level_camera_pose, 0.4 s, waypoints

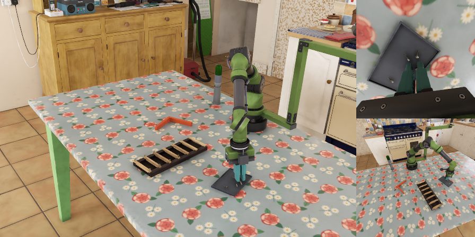R 243 788 1151, 9 100 -2, 98 -9 20, 10. Camera 814, 1 43 90, 100 -2 0
R561697538509600498598491520010

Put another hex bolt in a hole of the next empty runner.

R561699538
